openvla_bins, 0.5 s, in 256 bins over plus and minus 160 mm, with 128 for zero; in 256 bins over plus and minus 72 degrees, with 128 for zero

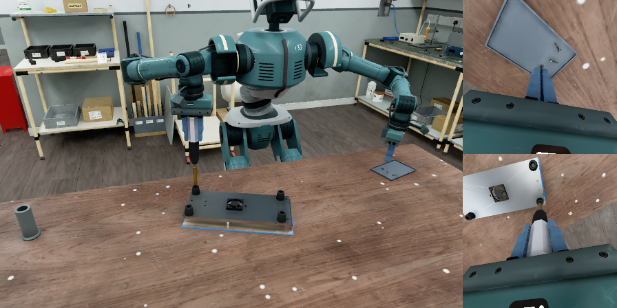R -110 -52 993, -1 89 46, -100 -4 5, 29. L 586 14 1276, -6 89 46, -56 35 -75, 2. Base. Camera 656, 1 -88 -47

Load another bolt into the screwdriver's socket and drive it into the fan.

146 68 99 128 128 128 0 80 126 102 116 162 179 10 128 128 128
